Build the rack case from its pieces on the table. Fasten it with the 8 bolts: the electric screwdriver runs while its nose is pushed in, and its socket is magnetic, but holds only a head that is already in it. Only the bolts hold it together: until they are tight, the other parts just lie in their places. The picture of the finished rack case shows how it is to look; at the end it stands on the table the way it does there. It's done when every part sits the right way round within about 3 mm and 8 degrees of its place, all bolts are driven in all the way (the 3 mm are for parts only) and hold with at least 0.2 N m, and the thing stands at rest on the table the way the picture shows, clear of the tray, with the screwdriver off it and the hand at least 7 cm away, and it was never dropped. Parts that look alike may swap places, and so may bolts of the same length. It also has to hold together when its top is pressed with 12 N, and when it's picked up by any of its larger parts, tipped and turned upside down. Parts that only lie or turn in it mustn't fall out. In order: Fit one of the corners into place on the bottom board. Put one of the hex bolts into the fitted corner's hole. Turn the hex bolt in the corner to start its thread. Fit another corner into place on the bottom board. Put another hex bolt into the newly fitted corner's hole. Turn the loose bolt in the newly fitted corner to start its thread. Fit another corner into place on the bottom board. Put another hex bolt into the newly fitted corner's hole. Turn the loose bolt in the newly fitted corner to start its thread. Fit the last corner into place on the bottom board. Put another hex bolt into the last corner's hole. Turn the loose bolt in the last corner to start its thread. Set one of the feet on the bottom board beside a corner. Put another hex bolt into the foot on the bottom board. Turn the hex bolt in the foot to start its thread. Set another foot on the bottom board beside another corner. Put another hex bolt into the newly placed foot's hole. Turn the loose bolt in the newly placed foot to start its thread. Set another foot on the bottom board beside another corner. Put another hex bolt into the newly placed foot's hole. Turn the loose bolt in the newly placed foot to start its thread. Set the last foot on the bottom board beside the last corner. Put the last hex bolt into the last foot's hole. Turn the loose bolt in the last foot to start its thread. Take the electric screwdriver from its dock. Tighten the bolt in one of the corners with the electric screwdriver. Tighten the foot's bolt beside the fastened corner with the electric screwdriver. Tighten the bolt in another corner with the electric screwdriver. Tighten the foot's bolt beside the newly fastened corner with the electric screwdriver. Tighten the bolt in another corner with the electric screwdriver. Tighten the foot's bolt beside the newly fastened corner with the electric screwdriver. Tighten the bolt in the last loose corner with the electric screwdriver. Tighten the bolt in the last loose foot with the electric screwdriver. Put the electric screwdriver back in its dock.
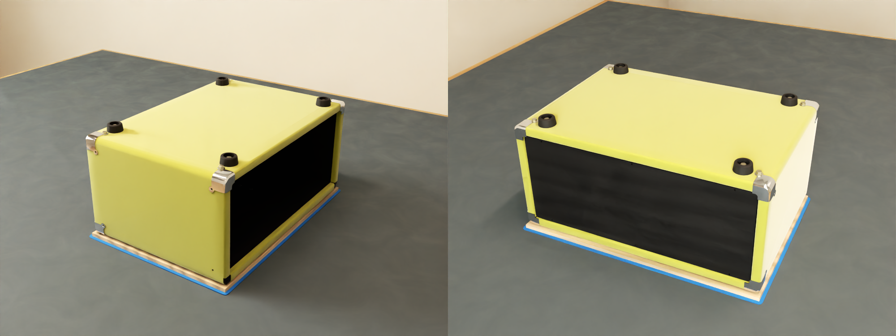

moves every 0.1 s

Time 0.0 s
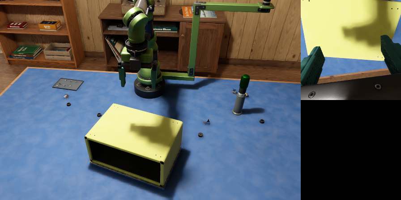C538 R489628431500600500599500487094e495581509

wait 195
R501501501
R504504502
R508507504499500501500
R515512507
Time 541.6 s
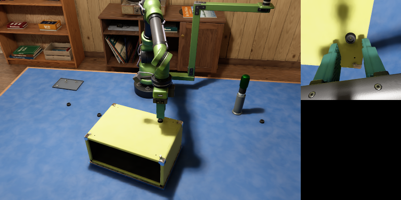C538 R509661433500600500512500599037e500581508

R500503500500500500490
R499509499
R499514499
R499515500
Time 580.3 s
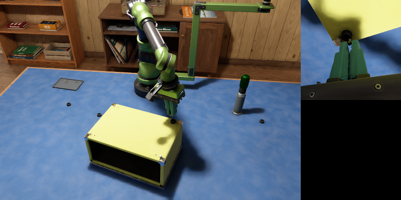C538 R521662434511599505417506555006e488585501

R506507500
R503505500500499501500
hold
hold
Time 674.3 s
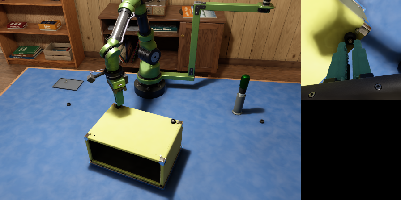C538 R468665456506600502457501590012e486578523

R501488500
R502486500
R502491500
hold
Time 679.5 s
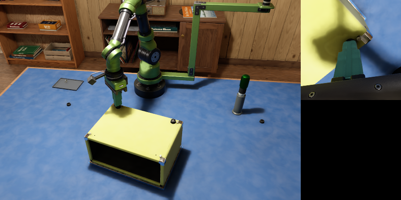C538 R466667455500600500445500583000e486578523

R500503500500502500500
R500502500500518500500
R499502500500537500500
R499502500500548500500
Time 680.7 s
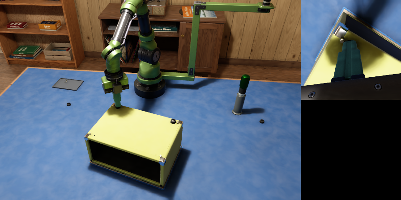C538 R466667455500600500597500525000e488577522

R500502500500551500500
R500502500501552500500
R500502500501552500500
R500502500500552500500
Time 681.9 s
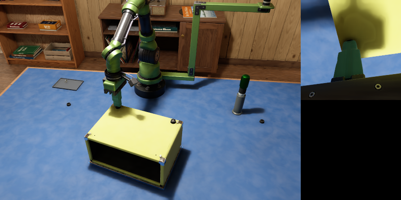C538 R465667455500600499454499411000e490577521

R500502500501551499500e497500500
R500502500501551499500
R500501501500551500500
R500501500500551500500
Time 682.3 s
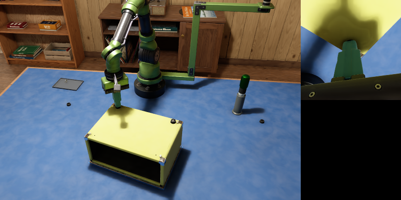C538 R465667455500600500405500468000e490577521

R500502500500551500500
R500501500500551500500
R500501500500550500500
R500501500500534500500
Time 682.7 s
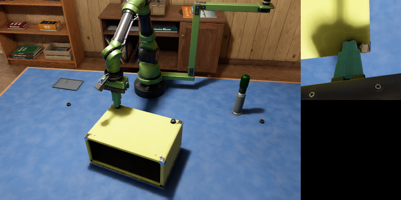C538 R466667455499600500408500540000e491577521

R500501500500514500500
hold
hold
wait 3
R500500500
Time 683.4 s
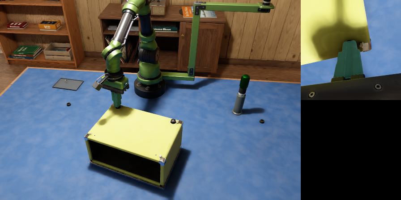C538 R466667455499600500411500545000e491577521

R500498500
R500496500500491500500
R500497500500472500500
R500498500500456500500
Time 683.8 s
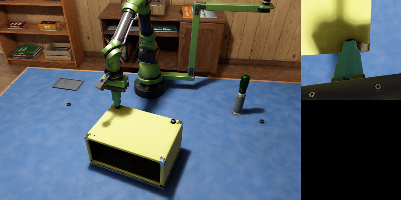C538 R465666455499600500402500519000e491577521

R500499500500450500500
R500500500500449500500
R500501500500449500500
R500501500500449500500
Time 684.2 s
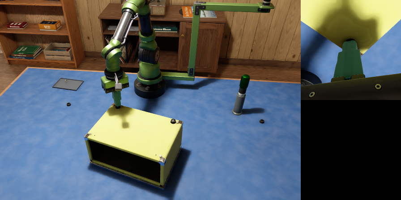C538 R465666455500600500416500446000e490577521

R500500500500449500500
R500500500500449500500
R500500500500449500500
R500500500500449500500
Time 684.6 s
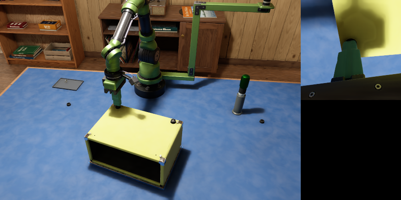C538 R465666455500600500477500403000e490577521

R500500500500449500500
R500500500499449500500
R500500500499449500500
R500500500500449500500
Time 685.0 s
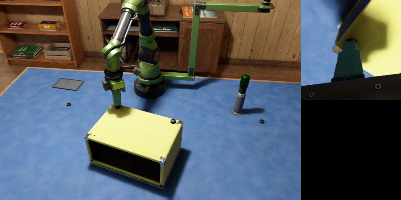C538 R465666455500600500551499414000e489577522

R500500500500449501500
R500500499500449500500
R500500500500449500500
R500500500500449500500
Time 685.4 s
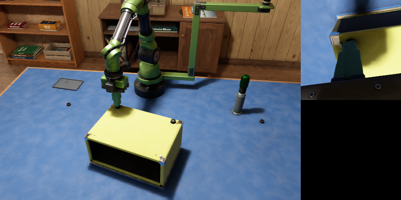C538 R466666454500600500597500474000e489577522

R500500500500449500500
R500500500500449500500
R500500501499449500500
R500500501499449500500
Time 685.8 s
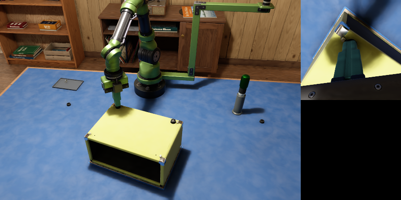C538 R466666455500600500588500548000e488577522

R501500500500449501500
R500500500500449501500e495500501
R500500500500449500500
R499500500500449500500
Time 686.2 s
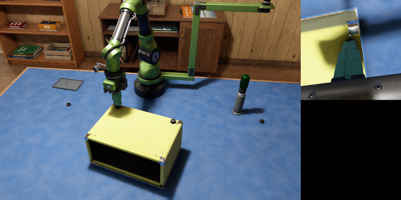C538 R466667455500600501529500596000e487577523

R500500500500449500500
R500500500500449500500
R500500500499449500500
R500500500499457500500
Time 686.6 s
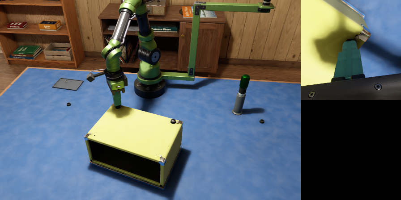C538 R466667455500600500456500590000e486577523

R500501500500477500500
R500503500500493500500
R500503500
R500503500500508500500
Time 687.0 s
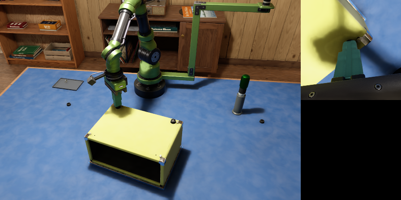C538 R466667455500600500446500584000e486578523

R500502500500528500500
R500502500500544500500
R500502500501551500500
R500501500501552500500
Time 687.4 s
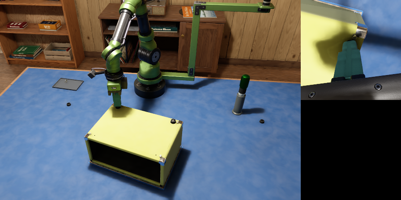C538 R466667455500600500507500600000e486578522

R500501500500552500500
R500501500500552500500
R500501500500551499500
R500501500500551499500
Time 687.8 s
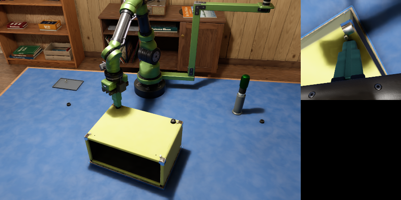C538 R466667454500600500574500567000e487578522

R500502501500552500500
R500502500501552500500
R500502500501551500500
R501501500500551500500
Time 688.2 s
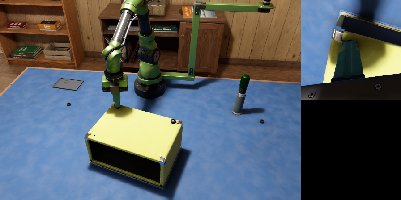C538 R465667454500600500600500497000e488578521

R501502500500552500500
R500502500500552499500
R500502501500551499500
R500502501500551500500
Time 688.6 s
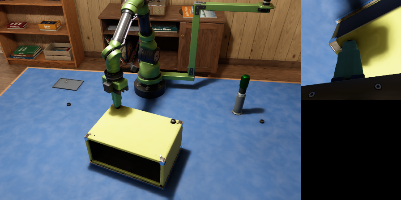C538 R465668454500600500569500428000e489577521

R501502500501551500500
R501502500501551499500
R500502500500551499500
R500502500500551500500
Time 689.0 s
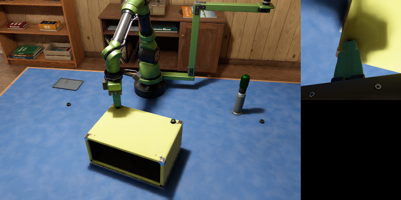C538 R465668454500600500500500400000e490577521

R500502500500551500500
R500501500500551500500
R500501501500551500500
R500501501500551499500
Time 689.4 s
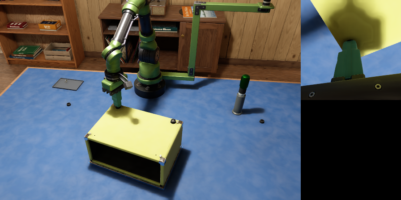C538 R465668455500600500431499428000e490577521

R500501500500551499500
R501501500501551500500
R500501500501551500500
R500501500500551500500
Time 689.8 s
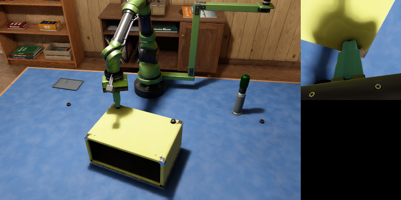C538 R465668455500600500400500496000e491577520

R500501500500551500500
R500501500500543500500
R500501500500524500500e497500500
hold
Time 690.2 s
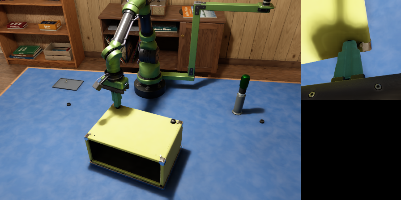C538 R466668455500600500411500545000e491577521

hold
hold
hold
hold
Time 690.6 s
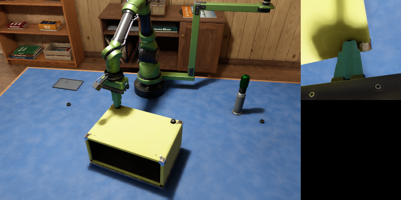C538 R466668455500600500411500545000e491577521

hold
hold
hold
hold
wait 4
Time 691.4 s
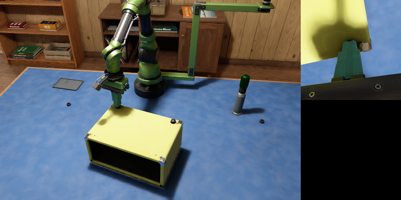C538 R466668455500600500411500545000e491577521

hold
hold
hold
hold
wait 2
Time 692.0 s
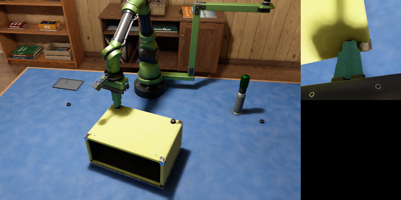C538 R466668455500600500411500545000e491577521

hold
hold
hold
hold
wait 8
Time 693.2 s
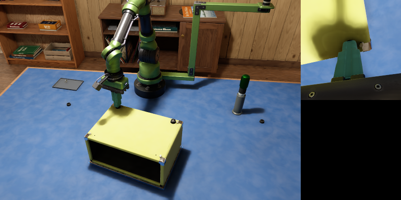C538 R466668455500600500411500545000e491577521

hold
hold
hold
hold
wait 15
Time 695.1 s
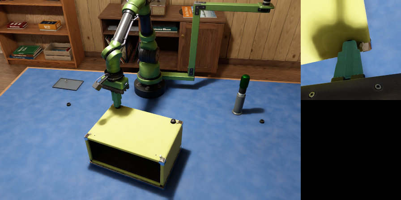C538 R466668455500600500411500545000e491577521

hold
hold
hold
hold
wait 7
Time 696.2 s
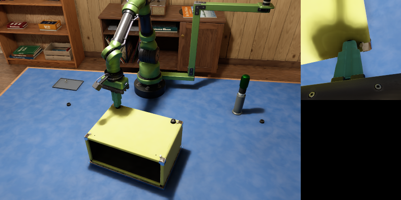C538 R466668455500600500411500545000e491577521

hold
hold
hold
hold
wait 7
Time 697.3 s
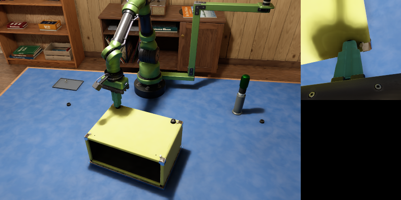C538 R466668455500600500411500545000e491577521

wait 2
R500500500
R500498500
R499494500
R498491501
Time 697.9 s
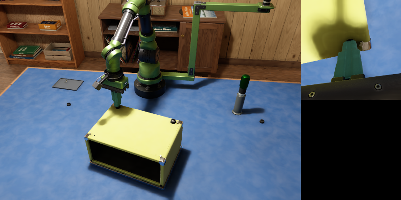C538 R466666455500600500411500545000e491577521

R494491503500499500500
R488490505500497500527
R478493509500495500500
R468498515500493500500
